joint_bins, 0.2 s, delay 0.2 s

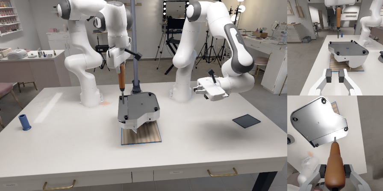R joints 26 -11 7 119 2 72 -37, 474 -82 413, 0 0 -100, 94 -35 0, 35. L joints -50 7 32 137 69 93 36, 501 299 289, 0 -99 -11, -100 0 0, 14. Camera 1289 -27 695, -88 6 -47, 7 100 -2

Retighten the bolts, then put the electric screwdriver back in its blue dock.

127 141 128 118 125 125 137 79 128 128 128 128 128 128 128 44
